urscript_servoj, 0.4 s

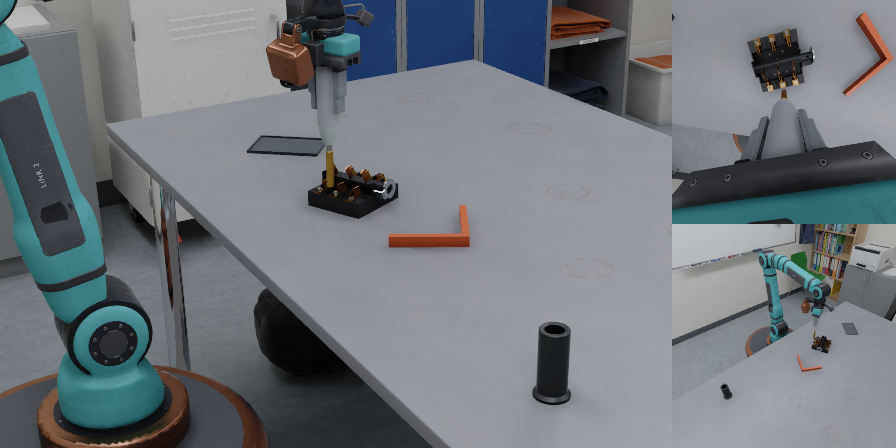R joints 36 -17 115 0 81 152, 404 -250 202, 0 0 -100, -15 -99 0, 38. Base. Camera -1161 -1178 764, 79 47 -40, 49 -87 -3
servoj([0.6297, -0.2917, 2.0114, -0.0017, 1.4193, 2.6598])
rq_move(168)
set_base([0.000, 0.000, 0.0000])

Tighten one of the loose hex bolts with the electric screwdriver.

servoj([0.6279, -0.2918, 2.0109, -0.0025, 1.4204, 2.6616])
rq_move(255)
